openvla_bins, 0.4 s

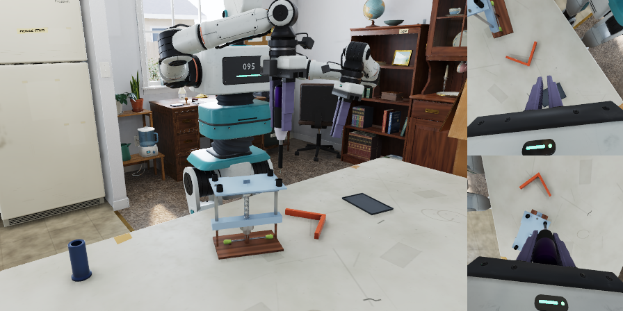R 119 -78 894, 2 96 29, 46 25 -85, 37. L 334 -72 1166, -18 95 26, -9 -28 96, 12. Base. Camera 542, -2 -96 -29

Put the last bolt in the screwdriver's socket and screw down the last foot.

127 135 127 128 131 130 54 136 118 127 133 140 97 23 128 128 128
